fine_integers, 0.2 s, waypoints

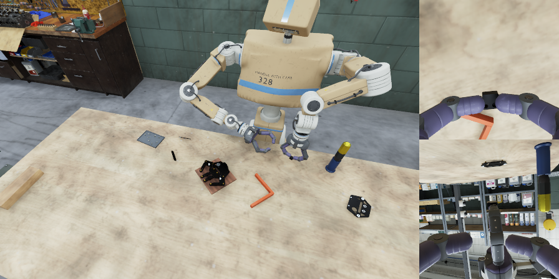R 374 28 169, 32 93 -17, -93 35 13, 31, tips 0 -24 131, 0 23 131. L 397 119 142, 0 0 -100, 34 94 0, 10, tips 0 14 130, 0 -12 129. Base. Camera 1054 -41 916, -64 -23 -73, -29 95 -5
37355,2798,16886,-9671,15777,9864,3057,0,-2407,13065,0,2310,13067,39705,11859,14225,-5471,-30907,-22,957,0,1425,12991,0,-1192,12916,0,0,0

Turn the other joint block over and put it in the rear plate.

37818,6142,14896,-9540,14053,9589,2184,0,-2807,13765,0,710,12367,39699,11866,14240,-5481,-30942,32,0,0,933,12695,0,-546,12561,-3,22,-1
